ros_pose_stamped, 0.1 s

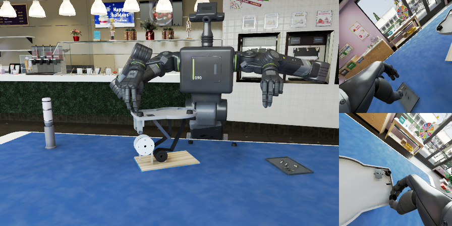R 597 -237 207, -1 0 -100, 99 -15 -1, 13, tips 15 31 124, 24 58 125, 6 60 125, -10 42 58, -21 41 52. L 490 247 214, 26 -2 -96, -96 7 -26, 36, tips 15 -21 125, 24 -72 126, 6 -72 125, -10 -40 66, -21 -39 60. Base. Camera 1548 63 381, -97 -17 -20, -18 98 -1
right_pose: {position: {x: 0.5968, y: -0.2368, z: 0.2066}, orientation: {x: -0.758, y: -0.652, z: 0.003, w: 0.005}}
right_gripper: {position: 0.0134}
right_thumb: {thumb_x: 0.0151, thumb_y: 0.0306, thumb_z: 0.1241}
right_index: {index_x: 0.0242, index_y: 0.0576, index_z: 0.1253}
right_middle: {middle_x: 0.0062, middle_y: 0.0602, middle_z: 0.1249}
right_ring: {ring_x: -0.0103, ring_y: 0.0421, ring_z: 0.0577}
right_little: {little_x: -0.0213, little_y: 0.0407, little_z: 0.0525}
left_pose: {position: {x: 0.4900, y: 0.2473, z: 0.2141}, orientation: {x: -0.675, y: 0.726, z: -0.097, w: 0.090}}
left_gripper: {position: 0.0362}
left_thumb: {thumb_x: 0.0148, thumb_y: -0.0211, thumb_z: 0.1247}
left_index: {index_x: 0.0241, index_y: -0.0722, index_z: 0.1256}
left_middle: {middle_x: 0.0064, middle_y: -0.0724, middle_z: 0.1253}
left_ring: {ring_x: -0.0099, ring_y: -0.0398, ring_z: 0.0661}
left_little: {little_x: -0.0211, little_y: -0.0386, little_z: 0.0597}
base: {forward: 0.0000, left: 0.0000, turn_left: 0.000}

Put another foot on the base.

right_pose: {position: {x: 0.5968, y: -0.2368, z: 0.2061}, orientation: {x: -0.758, y: -0.652, z: 0.003, w: 0.005}}
right_gripper: {position: 0.0002}
right_thumb: {thumb_x: 0.0156, thumb_y: 0.0336, thumb_z: 0.1236}
right_index: {index_x: 0.0236, index_y: 0.0561, index_z: 0.1253}
right_middle: {middle_x: 0.0061, middle_y: 0.0576, middle_z: 0.1238}
right_ring: {ring_x: -0.0105, ring_y: 0.0424, ring_z: 0.0573}
right_little: {little_x: -0.0209, little_y: 0.0407, little_z: 0.0526}
left_pose: {position: {x: 0.4903, y: 0.2474, z: 0.2140}, orientation: {x: -0.675, y: 0.726, z: -0.097, w: 0.091}}
left_gripper: {position: 0.0367}
left_thumb: {thumb_x: 0.0152, thumb_y: -0.0206, thumb_z: 0.1247}
left_index: {index_x: 0.0241, index_y: -0.0724, index_z: 0.1257}
left_middle: {middle_x: 0.0064, middle_y: -0.0729, middle_z: 0.1257}
left_little: {little_x: -0.0209, little_y: -0.0386, little_z: 0.0598}
